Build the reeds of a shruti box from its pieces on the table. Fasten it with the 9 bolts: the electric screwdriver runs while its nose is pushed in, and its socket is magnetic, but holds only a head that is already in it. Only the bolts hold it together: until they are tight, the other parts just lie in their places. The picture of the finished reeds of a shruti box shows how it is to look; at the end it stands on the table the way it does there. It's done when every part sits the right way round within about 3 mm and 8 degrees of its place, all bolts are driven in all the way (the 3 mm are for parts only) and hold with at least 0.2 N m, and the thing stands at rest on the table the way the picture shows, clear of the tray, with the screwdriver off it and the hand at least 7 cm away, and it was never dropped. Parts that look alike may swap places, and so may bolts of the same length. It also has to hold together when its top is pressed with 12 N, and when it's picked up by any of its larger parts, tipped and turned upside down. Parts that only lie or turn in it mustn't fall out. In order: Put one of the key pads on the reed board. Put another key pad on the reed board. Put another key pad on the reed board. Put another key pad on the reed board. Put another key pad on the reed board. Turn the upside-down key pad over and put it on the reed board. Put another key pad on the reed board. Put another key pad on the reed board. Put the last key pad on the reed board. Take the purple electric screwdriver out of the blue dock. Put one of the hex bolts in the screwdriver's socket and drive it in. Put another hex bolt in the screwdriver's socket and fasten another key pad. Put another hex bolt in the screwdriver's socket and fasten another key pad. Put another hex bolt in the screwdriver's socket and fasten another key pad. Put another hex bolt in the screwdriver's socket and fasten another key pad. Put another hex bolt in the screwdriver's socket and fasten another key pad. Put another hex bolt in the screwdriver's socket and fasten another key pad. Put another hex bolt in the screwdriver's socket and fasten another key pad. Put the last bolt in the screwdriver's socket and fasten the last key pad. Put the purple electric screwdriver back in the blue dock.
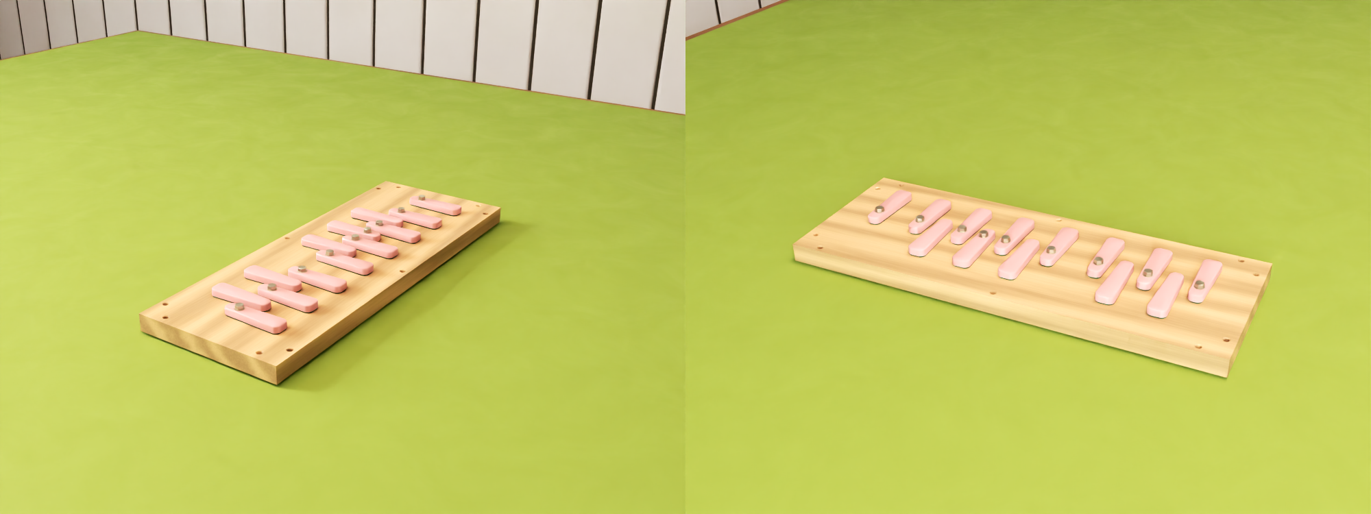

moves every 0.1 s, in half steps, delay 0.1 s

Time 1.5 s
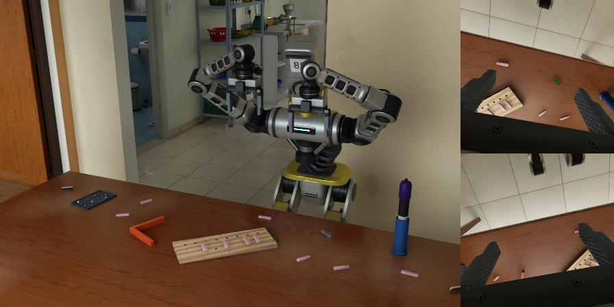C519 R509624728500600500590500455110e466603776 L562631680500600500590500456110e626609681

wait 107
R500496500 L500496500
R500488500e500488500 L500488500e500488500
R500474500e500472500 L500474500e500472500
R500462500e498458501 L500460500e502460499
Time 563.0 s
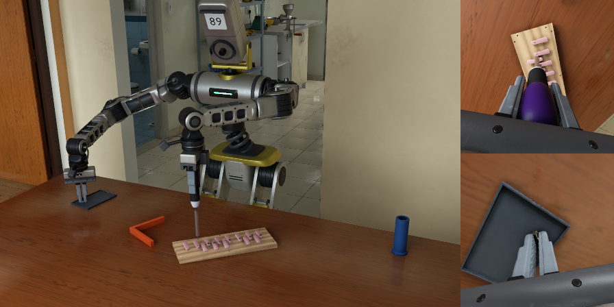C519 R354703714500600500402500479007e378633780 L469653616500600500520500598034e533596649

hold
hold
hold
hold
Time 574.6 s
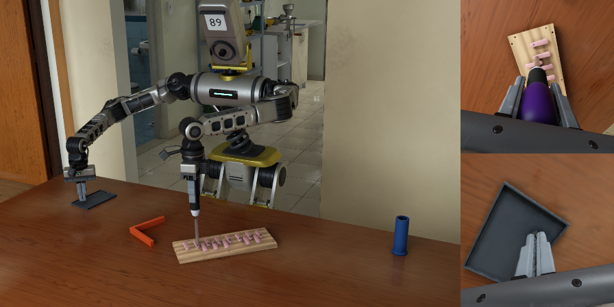C519 R354701714500600500402500479002e377633781 L469660617500600500520500598034e533599649

R541468466495492491500
R563476450493488488500
R578484442492486486500 L500502500
R583488438490484486500 L501504502
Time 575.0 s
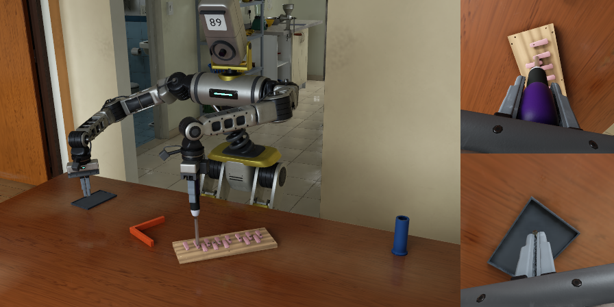C519 R364694706507600496404506472002e377634777 L469660617500600500520500598034e533599649

R585490438490484484500 L501508502
R585492440490484484500 L500512500
R585492440488484485500 L500516500
R588494441488484487500 L500518500
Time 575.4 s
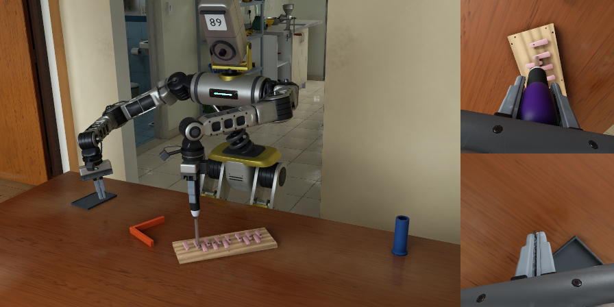C519 R380692694517598491409512461002e379637771 L469660617500600500519500598034e533600649

R590492443488484487500 L500518500
R590492443488484487500 L500520500
R588494441486486485500
R588496443486486485500
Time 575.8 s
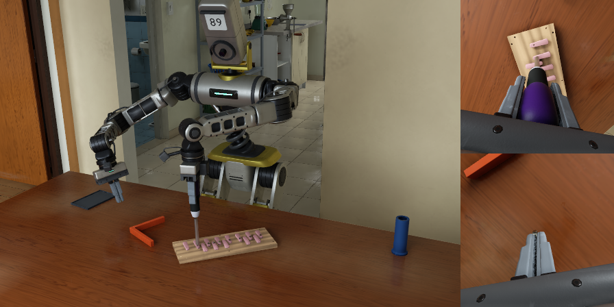C519 R399691682528595485415517450002e382643762 L469661617500600500519500598034e533600649

R591496445486484487500
R591496447486484487500
R592498449484486488500
R593498452484488488500e540526464
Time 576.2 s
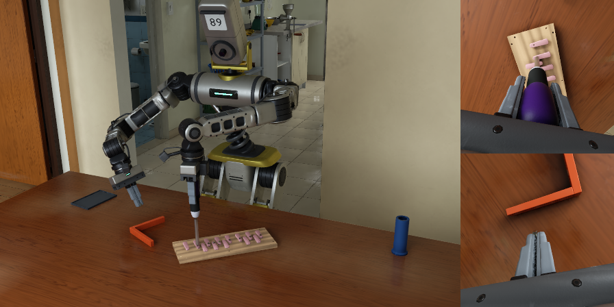C519 R419690670539590479424519438002e387648753 L469661617501600500519500598034e533600649

R595498454484486488500
R595500454484486488500
R596502456484488488500
R596500456482488488500
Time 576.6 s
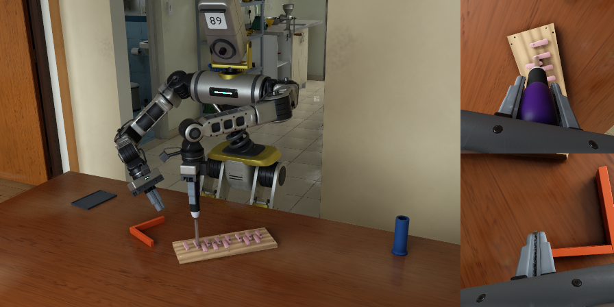C519 R439689660549583474432518429002e396653744 L469661617500600500519500598034e533599649

R598502457480486489500
R600502457480486489500
R603502458480488487500
R601504460480488487500
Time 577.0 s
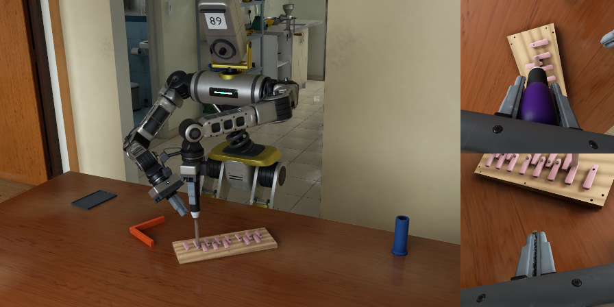C519 R460690651559574469441513420002e406657736 L469661617500600500519500598034e533600649

R600506463480488489500
R598508463478490489500
R595512466481492491500e565518479
R582520472483492492500
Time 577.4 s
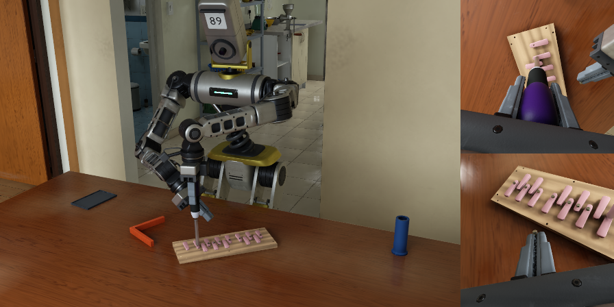C519 R482690643568563464449506414002e418660730 L469662617500600500519500598034e533600649

R562528475490496494500
R540532481495498497500 L500516500
R522532488
R509528494
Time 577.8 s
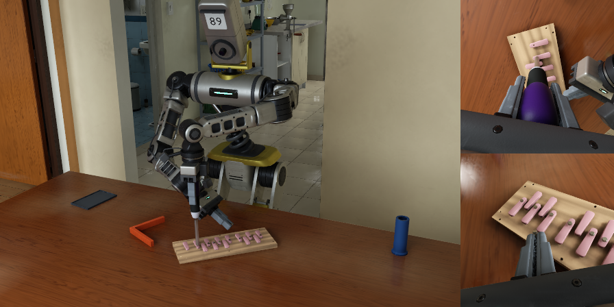C519 R496696638572557462453501412002e429662726 L469662617500600500519500598034e533600649

R501520498
R502512499
hold
hold
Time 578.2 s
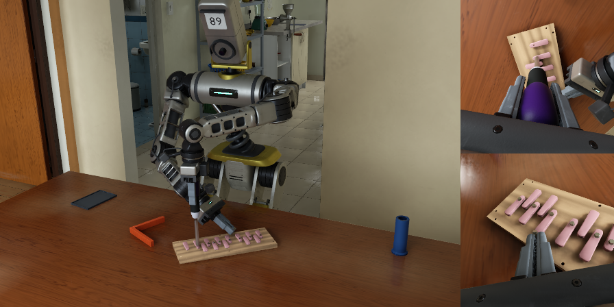C519 R497699637573557461453500412002e432662725 L469662617500600500519500598034e533600649

hold
hold
hold
hold
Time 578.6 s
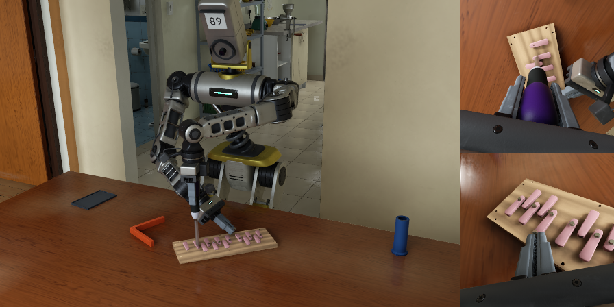C519 R497699637573557461453500412002e432662725 L469662617500600500519500598034e533600649

hold
hold
hold
hold
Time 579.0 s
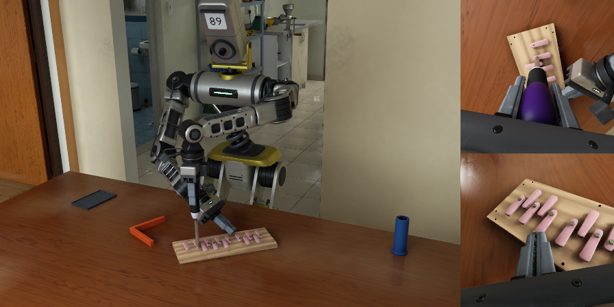C519 R497699637573557461453500412002e432662725 L469662617500600500519500598034e533600649

hold
hold
hold
hold
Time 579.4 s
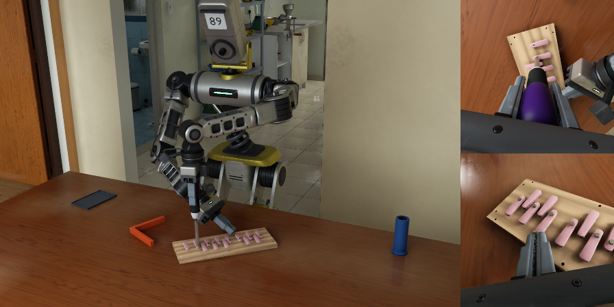C519 R497699637573557461453500412002e432662725 L469662617501600500519500598034e533600649

hold
hold
hold
hold
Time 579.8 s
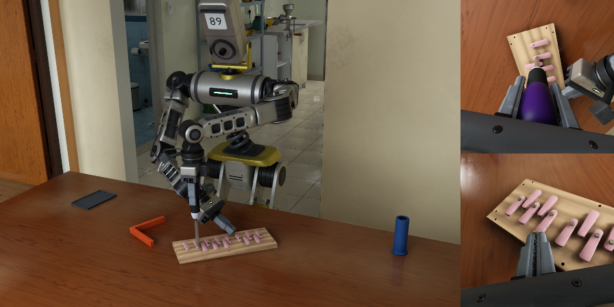C519 R497699637573557461453500412002e432662725 L469662617500600500519500598034e533600649

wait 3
L500510500
L500506500
L500502500
L500500500
L500500500
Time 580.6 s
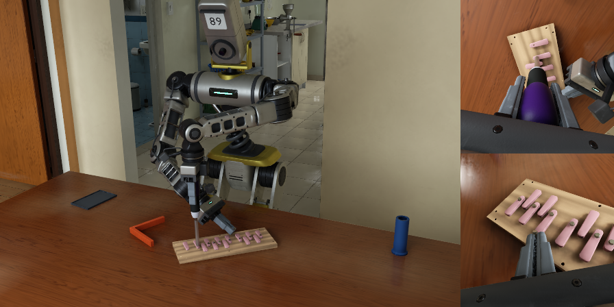C519 R497699637573557461453500412002e432662725 L469661617500600500519500598034e533600649

hold
L500502500
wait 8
L500498500
L500490500
L500480500
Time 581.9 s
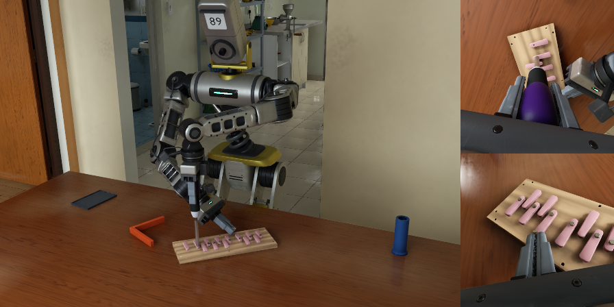C519 R497699637573556461453500412002e432662725 L469661617500600500520500598034e533599649

L501464498
L499442498
R499510502 L499430498
R497506503 L500422500
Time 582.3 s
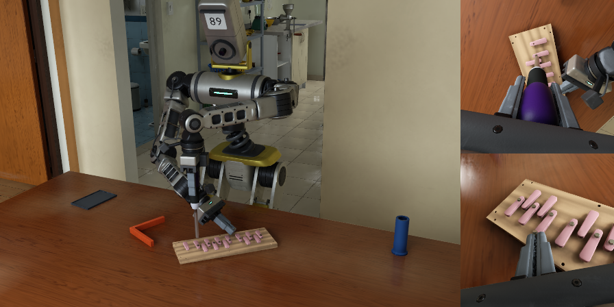C519 R497699637573556461453500412002e432662725 L469652617500600500520500598034e533596649

R493498506 L500420500
R484480510499500498500 L500436500
R474464511496498493500 L500458500
R460456515493494481500 L499480502
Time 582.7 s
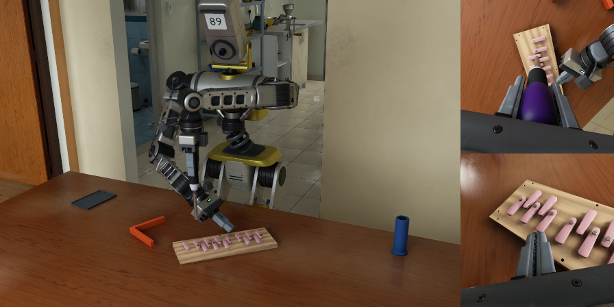C519 R495696638573556461453500412002e430663726 L469638617500600500520500598034e532589651

R447454518488492472500 L499492511
R433458526484490463500 L496496532
R423464531480490458500 L497492557
R424472533480490458500 L495490580
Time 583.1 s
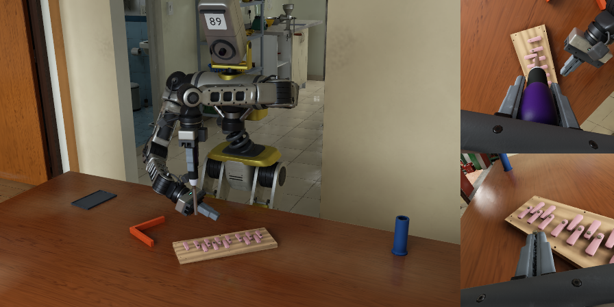C519 R483687643586535461458501409002e423665733 L468636621500600500520500598034e533588651

R430478531481492461500 L494488595
R447484525486494471500 L497486598
R465490516490496480500 L500486593
R484496509 L500490570
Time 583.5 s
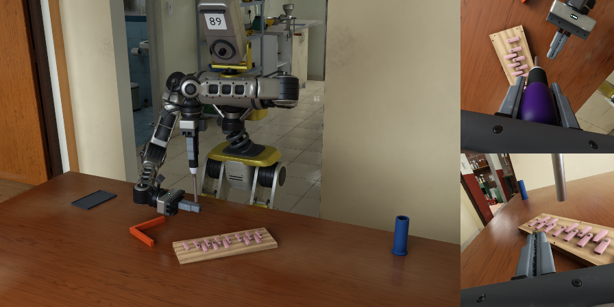C519 R470682649593508463463500407002e421668740 L468634641500600500520500598034e539585651

R497500503 L500494546
L500496523
hold
hold
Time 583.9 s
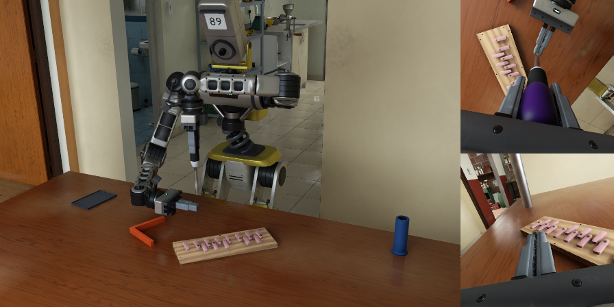C519 R468682649593505464464500407002e421668740 L468633649500600500520500598034e540583651

hold
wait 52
L500506500
L498516501
L498526501
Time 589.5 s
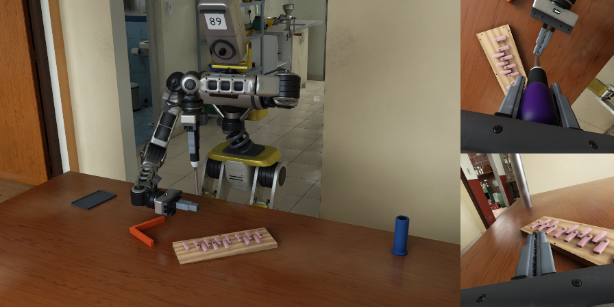C519 R468682649593505464464500407002e421668740 L468633649500600500520500598034e540584651

L499532502e499508498
L499532502
L498524501
L500518500
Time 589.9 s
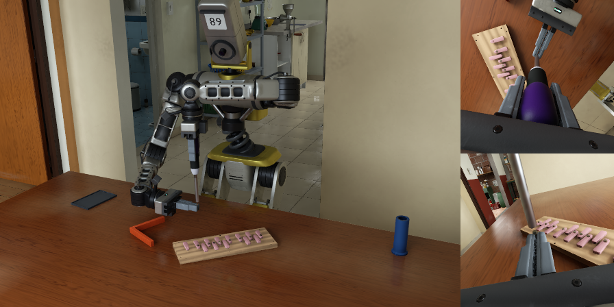C519 R468682649593505464464500407002e421668740 L467640650500600500520500598034e539586651

R500498500 L500514500
L500514500
L500514500
hold
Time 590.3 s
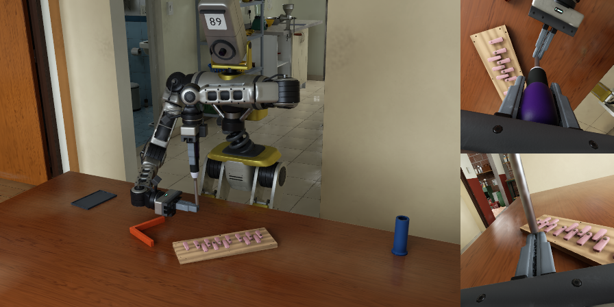C519 R468683649593506464464500407002e420668740 L467642649500600500520499598034e539587650

hold
hold
L502504501
L502500501
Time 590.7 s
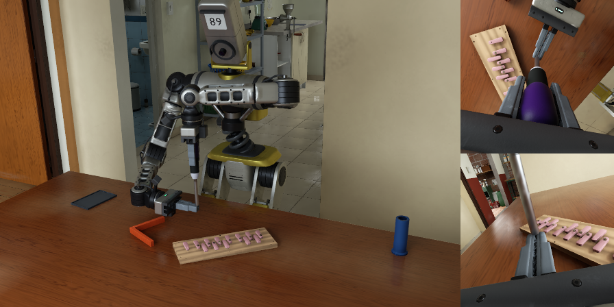C519 R468683649593506464464500407002e420668740 L467643649500600500519500598034e539587650

L502496501
L500496500
L500500500
hold
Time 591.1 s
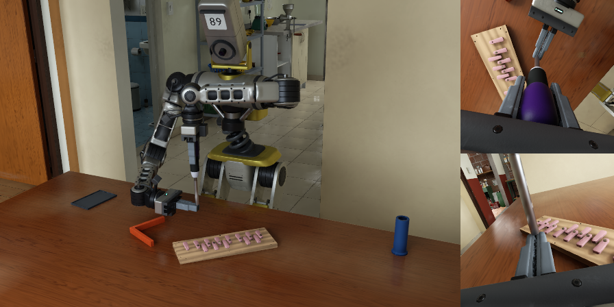C519 R468682649593506464464500407002e420668740 L467642649500600500520500598034e539587650

hold
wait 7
R500498500499500498508
hold
hold
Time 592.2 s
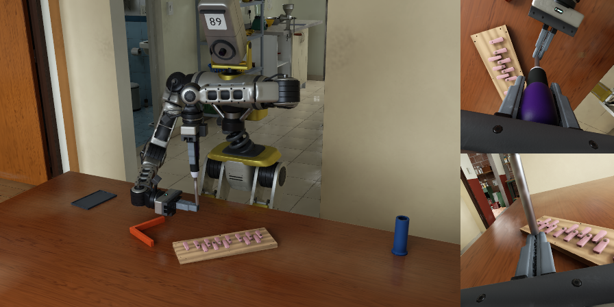C519 R468682649593505464464500407007e421668740 L467642649500600500520500598034e539587650

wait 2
L502498499
R496498501 L502496499
R487498506 L500492500
R474500511 L500490500
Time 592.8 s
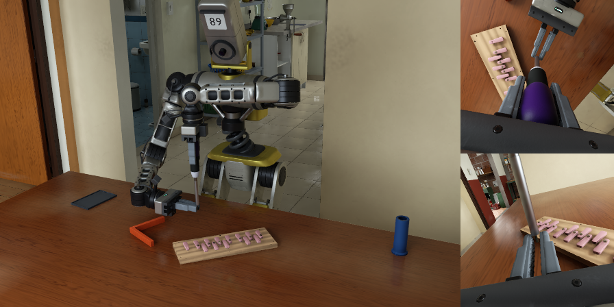C519 R468682649593505464464500407010e421668740 L467642649500600500520500598034e540587650

R457500518e486498516 L500492500
R447498520 L499496496
R447498520 L495504483
R457500518 L493510465
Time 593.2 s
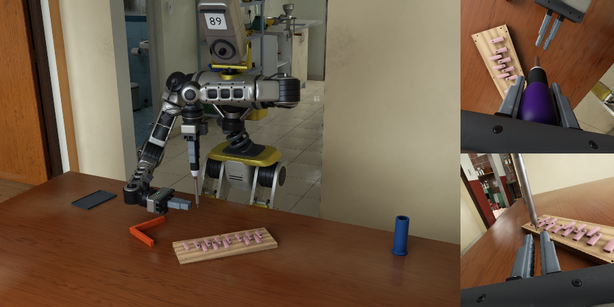C519 R460682652593505464464500407010e417668743 L467641649500600500520500598034e540586650

R475500509 L488516441
L485522421
L484528411
L484528409
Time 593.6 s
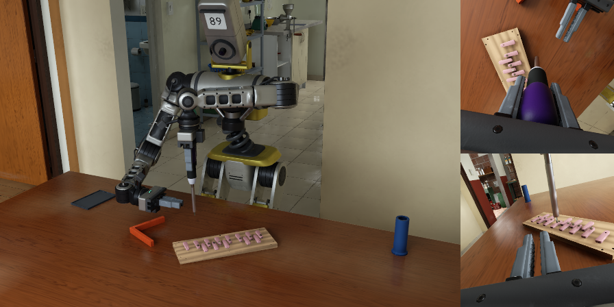C519 R454682655593505464464500407010e415667745 L465644638501600501520499598034e536590650

L487526412
L489524420
L492518440
L494510462
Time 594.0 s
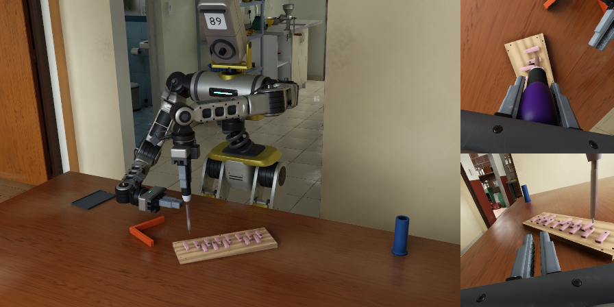C519 R454682654593505464464500407010e415667745 L462651619500600501520499598034e527595651

L497502482
hold
hold
L500498500
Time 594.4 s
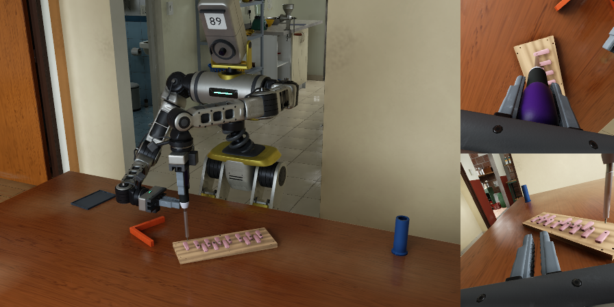C519 R454682654593505464464500407010e415667745 L461652614500600500520500598034e523597652

hold
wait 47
L500506500
L498514501
L498520501
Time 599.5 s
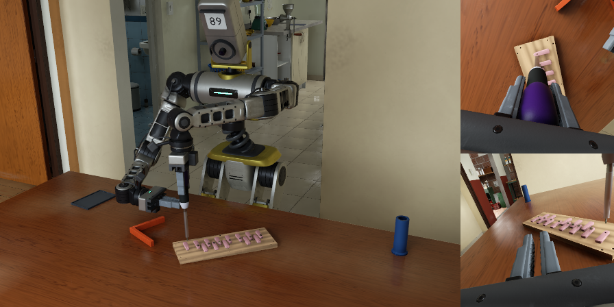C519 R454682654593505464464500407010e415667745 L461653614500600500520500598034e523597652

L497520503
L498516501
L498510501
L500504500
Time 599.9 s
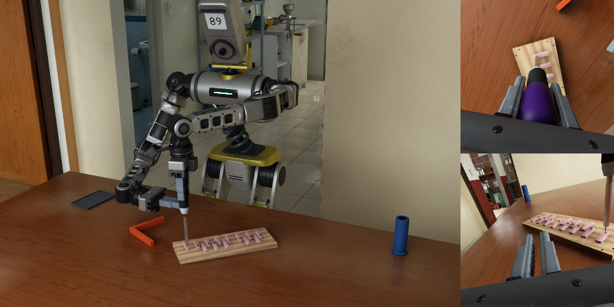C519 R454682654593505464464500407010e415667745 L461658614500600500519500598034e522600652

L502500499
L502498499
L501498502
hold
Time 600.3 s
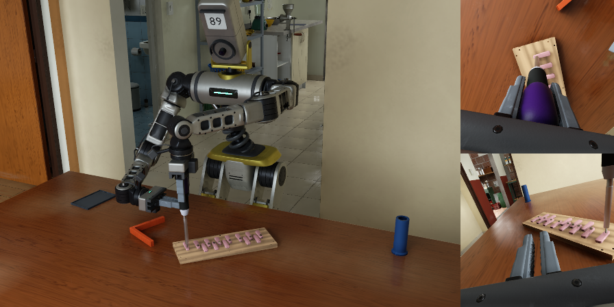C519 R454682654593505464464500407010e415667745 L461658614500600500520500598034e522600652

L501498502
L499498502
L498498501
hold
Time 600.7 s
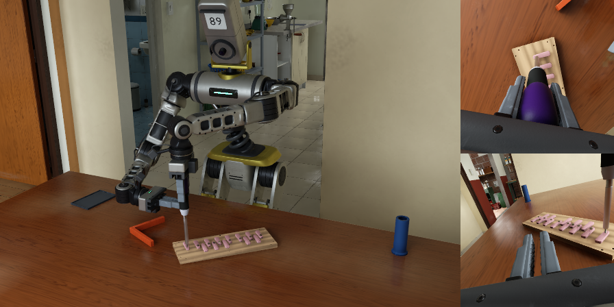C519 R454682654593505464464500407010e415667745 L461658615500600500520500598034e523600652

L499500498
hold
L500500500
L501500502
hold
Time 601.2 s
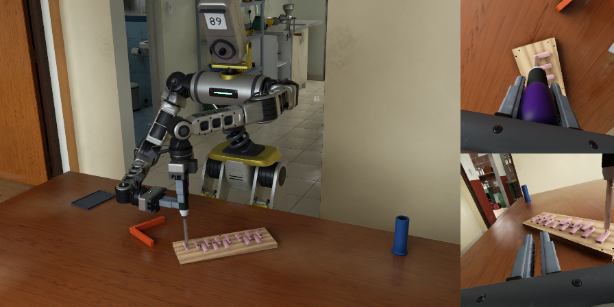C519 R454682654593505464464500407010e415667745 L461659614500600500520500598034e522600652

L502500499
hold
hold
hold
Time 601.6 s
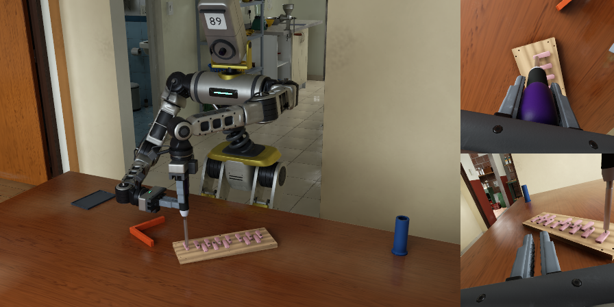C519 R454682654593505464464500407010e415667745 L461659614500600500520500598034e523600652

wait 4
L499500498
L499502498
L499502498
L499502498
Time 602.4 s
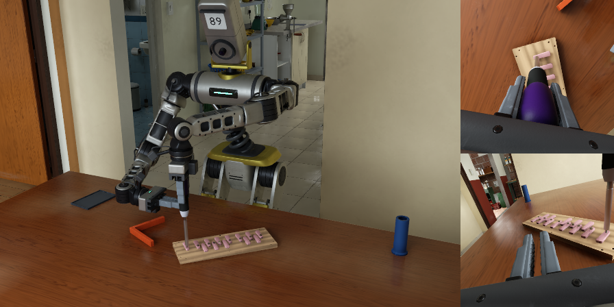C519 R454682654593505464464500407010e415667745 L461659614500600500519500598034e522601652

L502500499
L501500502
L501500502
L499500502
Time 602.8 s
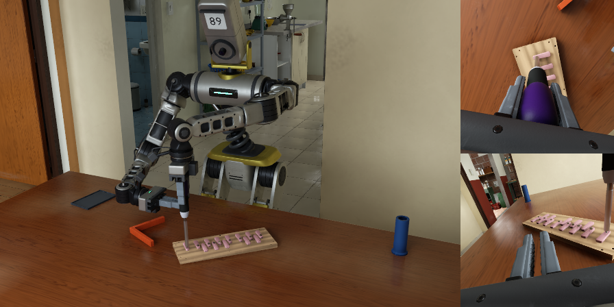C519 R454682654593505464464500407010e415667745 L461660614500600500520500598034e522601652

hold
L498500501
hold
L498500499
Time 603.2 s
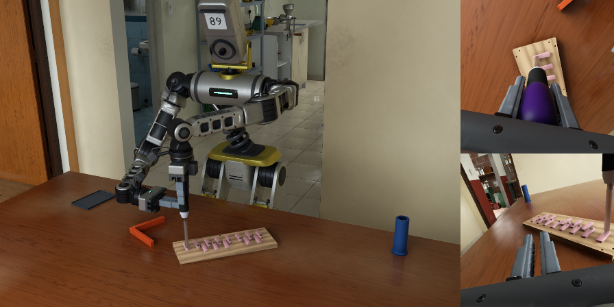C519 R454682654593505464464500407010e415667745 L461660614500600500520500598034e522601652

L499500498
hold
L502500499
hold
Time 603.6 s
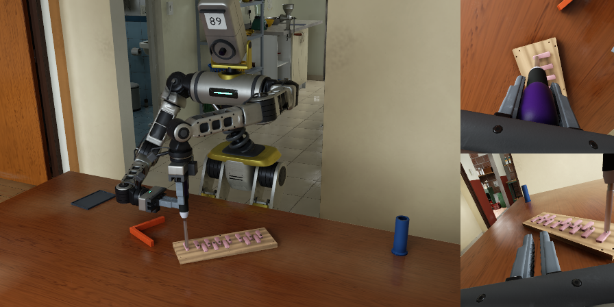C519 R454682654593505464464500407010e415667745 L461660614501600500520499598034e521601652

hold
hold
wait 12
R500500500500500500497
R507502496503500503500 L500502500
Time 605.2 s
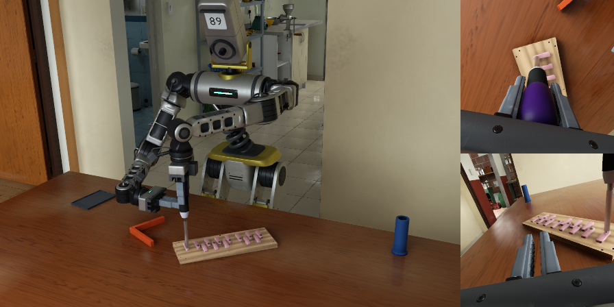C519 R454682654593505464464500407010e415667745 L461660614500600501520499598034e522601652

R521506486505502511500 L500504500
R542510470510504520500 L500508500
R563518456514506529500 L500512500
R577522448516508537500 L500516500
